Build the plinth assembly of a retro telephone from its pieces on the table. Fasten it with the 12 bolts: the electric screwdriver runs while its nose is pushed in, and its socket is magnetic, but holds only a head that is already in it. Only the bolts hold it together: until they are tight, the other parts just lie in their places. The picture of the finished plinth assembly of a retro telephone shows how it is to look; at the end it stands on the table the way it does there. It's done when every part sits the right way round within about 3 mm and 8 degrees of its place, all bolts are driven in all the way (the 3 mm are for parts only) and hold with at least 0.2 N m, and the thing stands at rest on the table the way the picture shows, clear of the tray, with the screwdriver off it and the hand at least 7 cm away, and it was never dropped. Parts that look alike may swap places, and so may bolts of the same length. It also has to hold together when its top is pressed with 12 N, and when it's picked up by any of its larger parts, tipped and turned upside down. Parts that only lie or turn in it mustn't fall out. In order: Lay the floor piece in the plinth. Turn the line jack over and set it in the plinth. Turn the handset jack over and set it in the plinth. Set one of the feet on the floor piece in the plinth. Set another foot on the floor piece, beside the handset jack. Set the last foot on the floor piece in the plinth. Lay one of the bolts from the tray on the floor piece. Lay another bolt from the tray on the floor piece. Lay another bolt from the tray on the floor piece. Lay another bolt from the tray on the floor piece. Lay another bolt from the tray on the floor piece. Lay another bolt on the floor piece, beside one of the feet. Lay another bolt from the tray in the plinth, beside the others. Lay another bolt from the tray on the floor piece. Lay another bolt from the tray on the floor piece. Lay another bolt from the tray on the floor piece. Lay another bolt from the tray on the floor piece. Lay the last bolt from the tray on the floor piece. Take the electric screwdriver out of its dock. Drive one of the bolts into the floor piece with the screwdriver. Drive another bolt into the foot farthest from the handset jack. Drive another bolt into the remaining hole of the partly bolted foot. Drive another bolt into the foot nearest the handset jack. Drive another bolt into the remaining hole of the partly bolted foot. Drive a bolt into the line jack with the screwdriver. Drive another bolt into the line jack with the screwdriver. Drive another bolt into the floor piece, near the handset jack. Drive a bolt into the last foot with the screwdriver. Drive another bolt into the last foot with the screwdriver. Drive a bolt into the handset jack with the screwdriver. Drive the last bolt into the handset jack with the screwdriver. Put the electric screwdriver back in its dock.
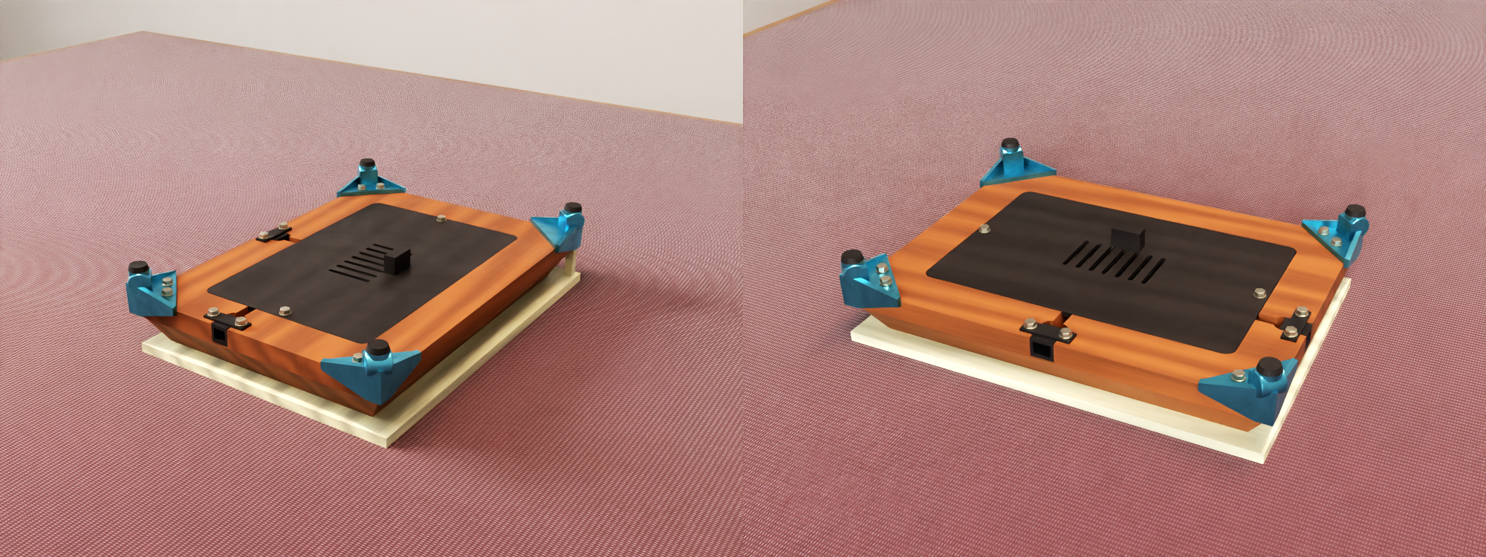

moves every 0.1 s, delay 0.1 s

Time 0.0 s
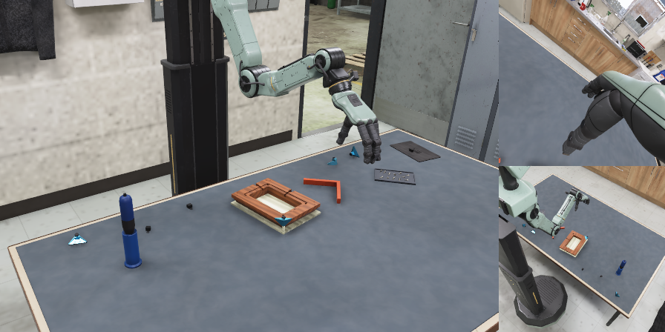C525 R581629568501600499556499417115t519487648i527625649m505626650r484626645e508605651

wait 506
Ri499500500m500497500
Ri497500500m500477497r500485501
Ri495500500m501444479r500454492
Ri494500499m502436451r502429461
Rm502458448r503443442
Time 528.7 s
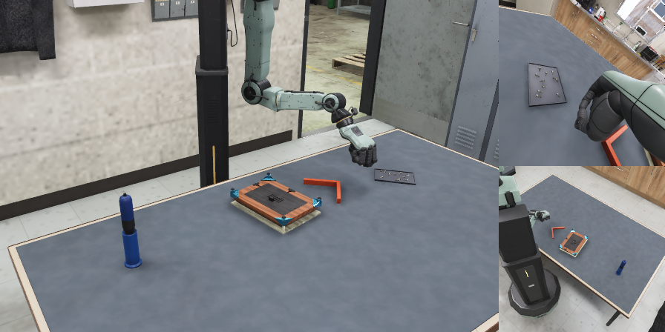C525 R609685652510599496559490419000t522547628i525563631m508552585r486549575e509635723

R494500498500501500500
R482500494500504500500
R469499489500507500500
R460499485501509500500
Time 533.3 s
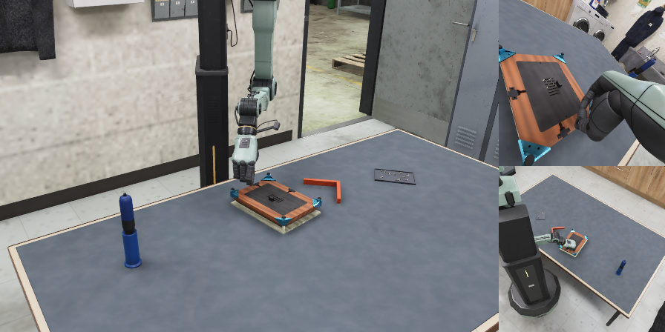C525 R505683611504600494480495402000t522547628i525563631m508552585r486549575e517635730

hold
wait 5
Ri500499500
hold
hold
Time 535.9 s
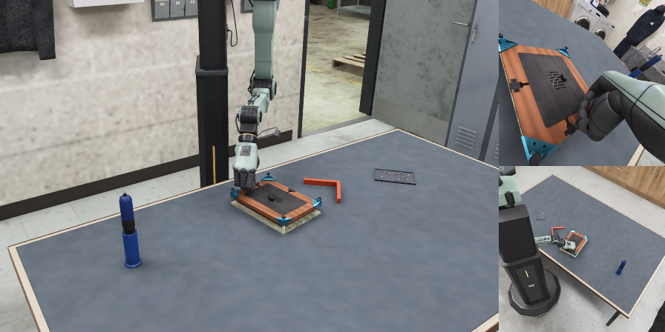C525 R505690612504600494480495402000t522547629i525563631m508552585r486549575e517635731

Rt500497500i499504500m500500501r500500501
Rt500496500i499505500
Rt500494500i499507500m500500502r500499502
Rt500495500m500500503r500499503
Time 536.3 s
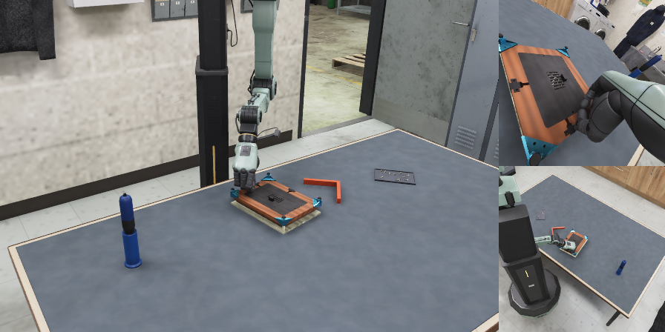C525 R505690612504600494480495402000t522544628i525566631m508552585r486549576e517635731

Rt500496500
Rt500497500m500500502r500500502
R500497500t500499501
R500494500
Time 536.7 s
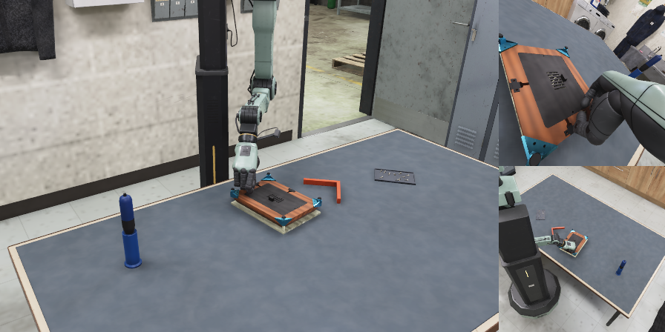C525 R505690612504600494480495402003t522539628i524571631m508552588r486548579e517635731

R497491500t500502500
R494489501t500503500
R492489501
R491491502
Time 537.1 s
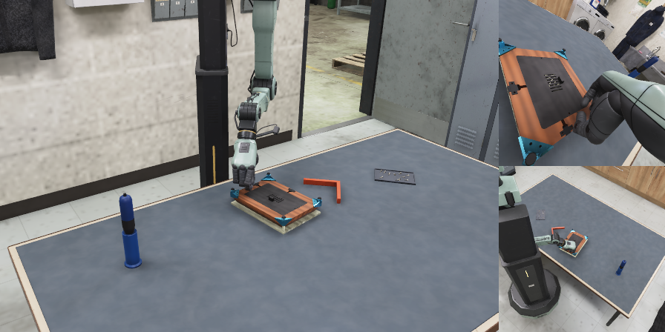C525 R504686612504600493480494402002t522540629i524571631m508552589r486548579e517635730

R493494501
R497498500
hold
R500500500
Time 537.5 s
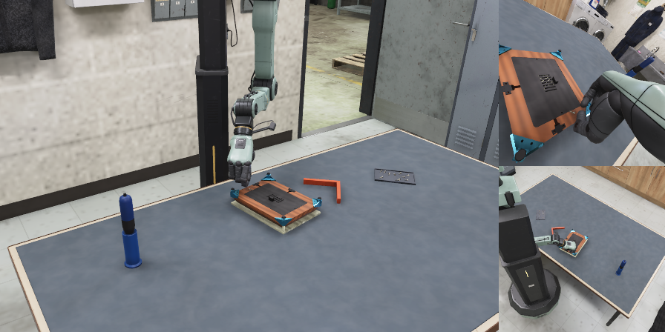C525 R501684612504600493480494402001t522542629i524571631m508552589r486548579e518635730

hold
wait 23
R503498501500498500500t500499500
R511493504500495500500
R520490506500491500500
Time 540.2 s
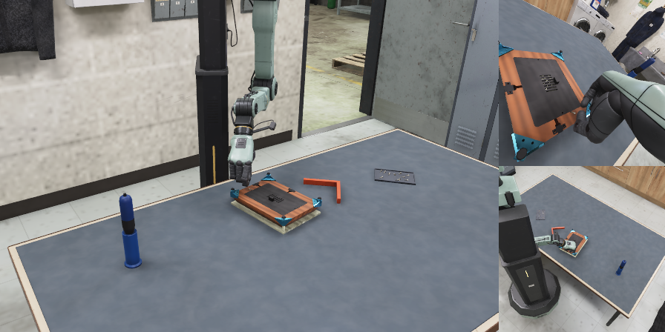C525 R502683613504600494482495402001t522541629i524571631m508552589r486548579e518635730

R528491508500486500500
R533494510501483499500
R536495511500482499500
R536496511500482499500
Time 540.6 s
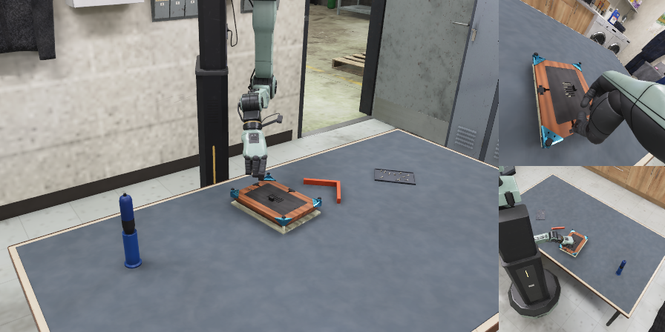C525 R515680617505600495503495400002t522541629i524571631m508552589r486548579e517634733

R536497512500482499500
R536498512501482499500
R537498512501482499500
R537498511500482499500
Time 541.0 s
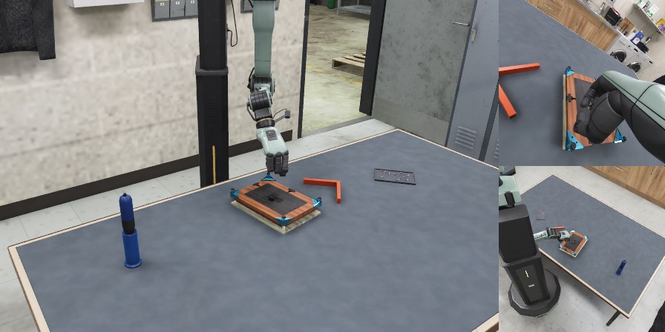C525 R531678622506600497530495405002t522541629i524571631m508552589r486548579e516634736

R536499511500482499500
R536500511500482499500
R536500511500482499500
R536501510501481499500
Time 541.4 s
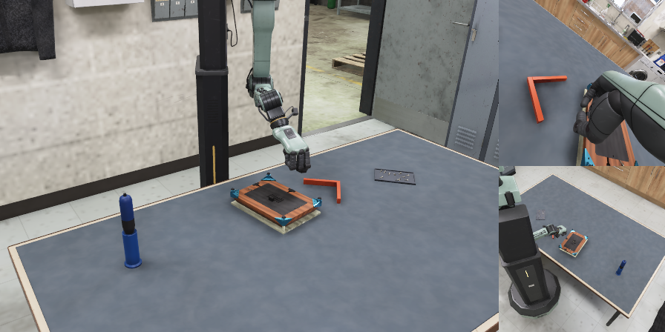C525 R547678627507600498555495416002t522541629i524571631m508552589r486548579e514634735

R536502510501481499500
R537502510500482499500
R538501510500482499500
R538501511501482499500
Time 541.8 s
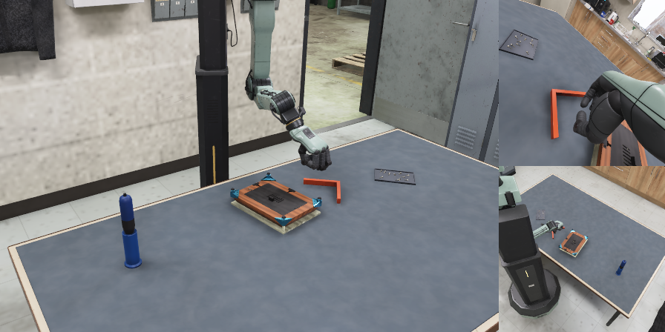C525 R563679632507600500576495435002t522541629i524571631m508552589r486548579e512635730

R537501511501482499500
R536501511500482499500
R536501511500482499500
R537502511501482499500
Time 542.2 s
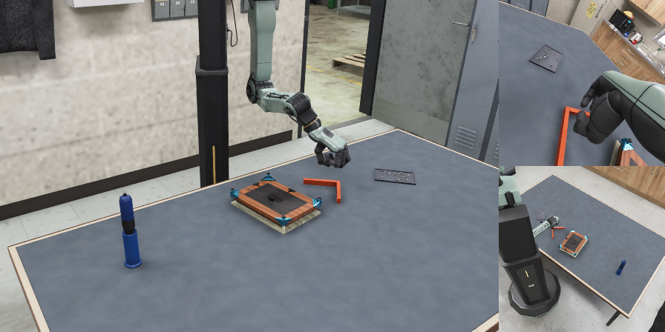C525 R579679638506600502591495458002t522541629i524571631m508552589r486548579e513635723

R537503511501482499500
R537503511500482499500
R537503511500482499500
R537502511501482499500
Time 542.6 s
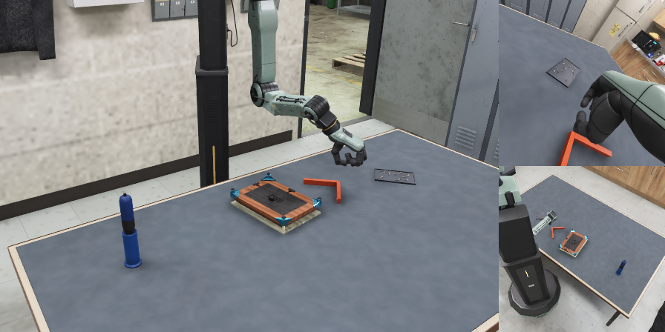C525 R595680643505600504599496484002t522541629i524571631m508552589r486548579e518635714

R537502511501482499500
R537503511500482499500
R537504511500482500500
R538505511501482499500
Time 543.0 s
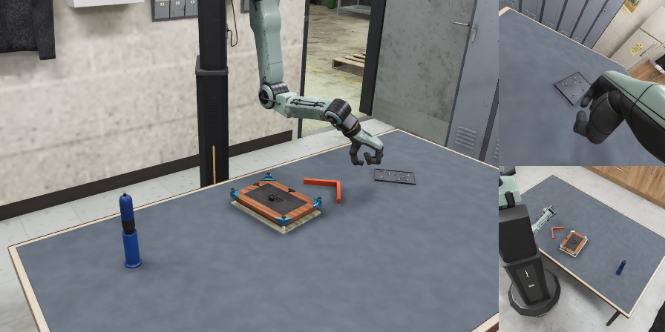C525 R611682648504600506599496512002t522541629i524571631m508552589r486548579e526634704

R537505510501483499500
R536505510500483499500
R536506511500482499500
R536507511500482500500
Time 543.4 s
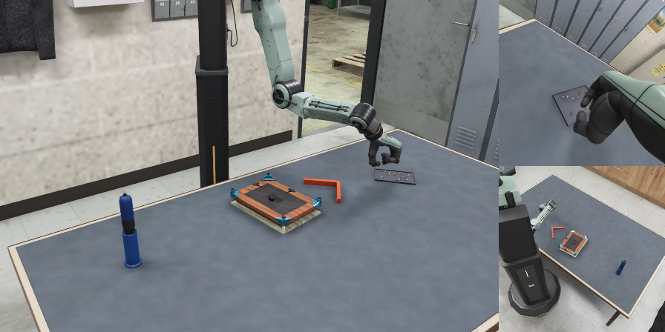C525 R627684653502600507592495538002t522541629i524571631m508552589r486548579e538630694

R536508510500483500500
R533509509500485499500
R524511507500489499500
R514510505500493499500
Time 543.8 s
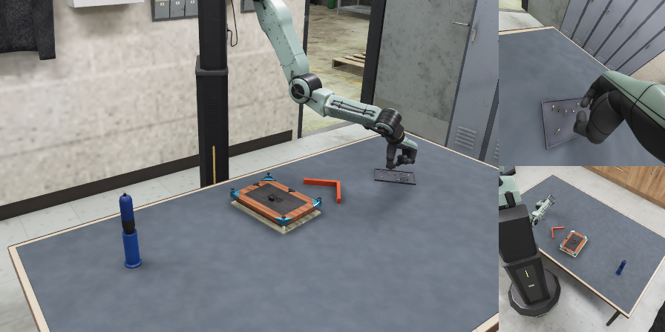C525 R641689657500600507580496560002t522541629i524571631m508552589r486548579e554621685

R506505502
hold
R499499500500500500500
hold
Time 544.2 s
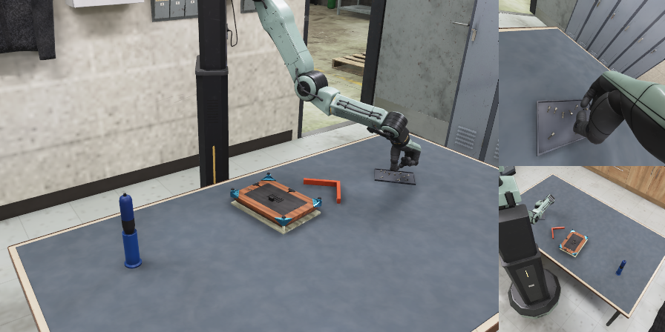C525 R644691658500600507578495563002t522541629i524571631m508552589r486548579e559618683

R500500500
hold
hold
R500500500
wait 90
R500501501
R497509504
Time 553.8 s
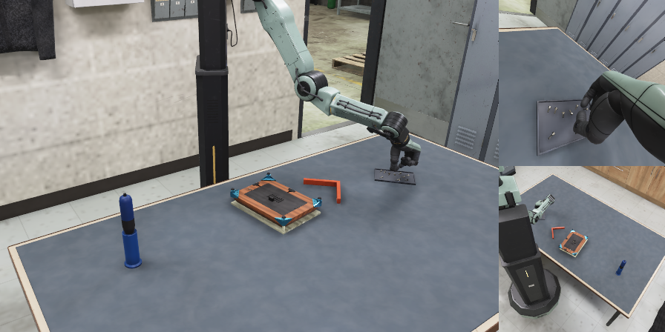C525 R644691658500600507578495563002t522541629i524571631m508552589r486548579e559618683

R494517507500501500500
R494517507
R496513504
R498509502
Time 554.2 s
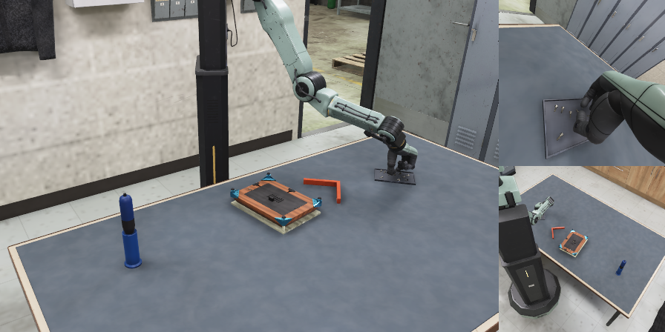C525 R642696660500600507578495562002t522541629i524571631m508552589r486548579e558619684

R500505500
R500502500
hold
hold
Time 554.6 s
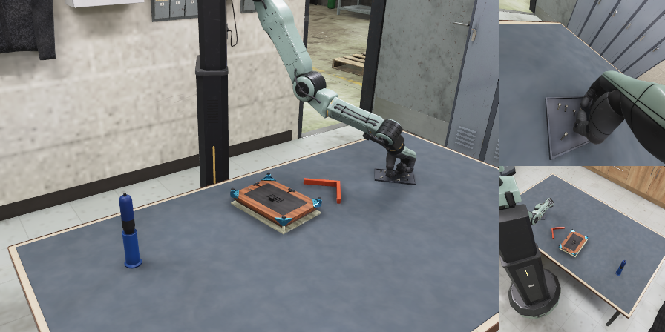C525 R642699661500600507578495562002t522541629i524571631m508552589r486548579e558619684

R500501500i500501500
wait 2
Rt500501500i500498500
Rt500505500i500495500
hold
Ri500495500
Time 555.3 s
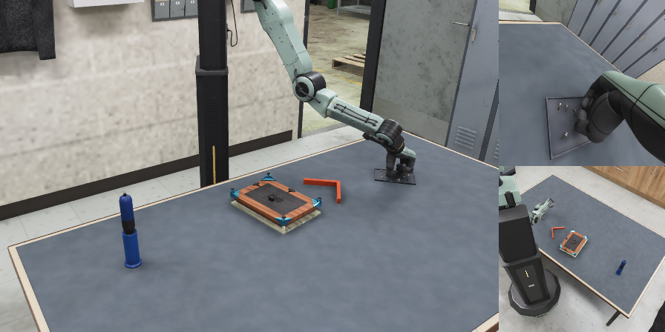C525 R642699661500600507578495562000t522544628i524568630m508552589r486548579e558619684

Rt500503500i500495500
R500501500
Rt500503500
Rt500499500i500500501
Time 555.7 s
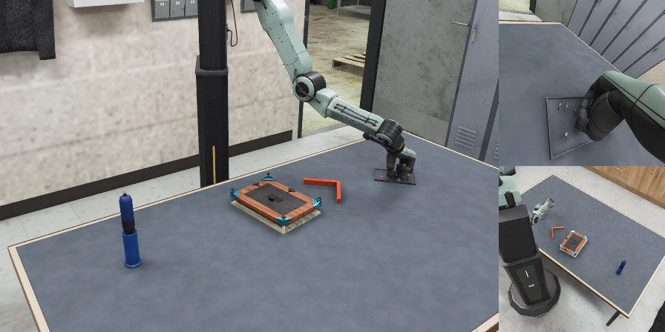C525 R642699661500600507578495562000t522547628i525564630m508552589r486548579e558619684

Rt500501499i500498499m500500499r500500499
Rm500500497r500500497
Rm500500496r500500496
Rm500500496
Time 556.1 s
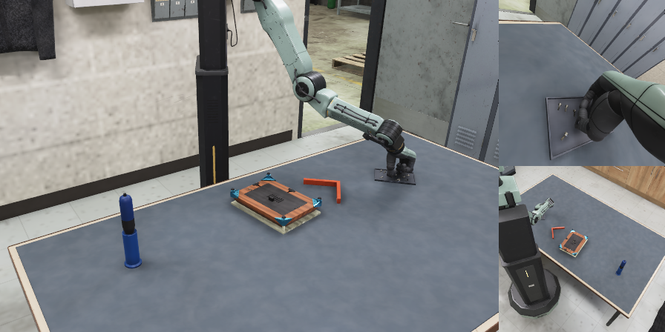C525 R642699661500600507578495562000t522547628i525563630m508552587r486548577e558619684

Rm500500497r500501497
R500498500m500500497
R500495500r500501498
R500493500
